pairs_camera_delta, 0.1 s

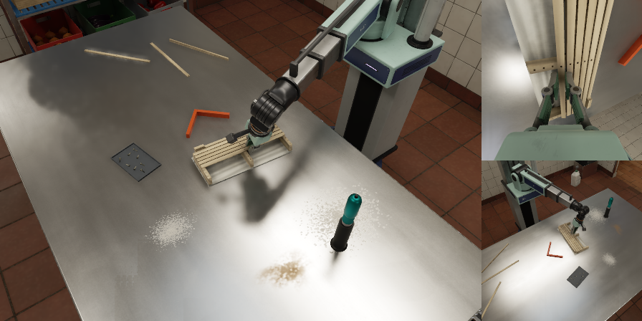R 35 -49 1289, -17 38 91, -45 -85 28, 11. Base. Camera 987, 0 -66 -75

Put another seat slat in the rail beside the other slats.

position x=+0 y=+1 z=+1 rotation rx=-0.1 ry=+0.1 rz=+0.0 grip=+15
